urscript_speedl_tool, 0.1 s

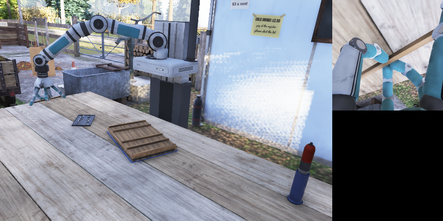R -730 497 1432, 0 100 0, -82 0 57, 8, tips 0 -12 133, 108 -35 134, 7 10 133, -7 10 133, -107 -35 134. Base. Camera 1293, 2 34 94, 100 -5 0

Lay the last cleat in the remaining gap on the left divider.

speedl(in_tool([0.004, -0.219, -0.024, 0.06, -0.01, 0.12]), a=5)
rq_move(246)
set_thumb([0.000, 0.000, 0.000])
set_index([0.000, 0.000, 0.000])
set_middle([0.000, 0.000, 0.000])
set_ring([0.000, 0.000, 0.000])
set_little([0.015, 0.003, 0.011])
set_base([0.000, 0.000, 0.00])
